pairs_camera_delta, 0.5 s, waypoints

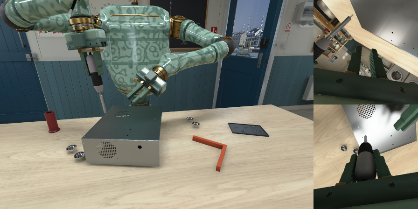R -206 -109 486, 10 92 38, 98 -2 -22, 31. L -85 -21 521, -67 67 -32, 74 62 -27, 18. Base. Camera 364, -1 -94 -35

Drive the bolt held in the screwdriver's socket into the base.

R: position x=-1 y=+16 z=+5 rotation rx=-1.7 ry=-2.1 rz=+4.7 grip=-31 | L: position x=+0 y=+0 z=+0 | base forward=+0 left=+0 turn_left=+0.0
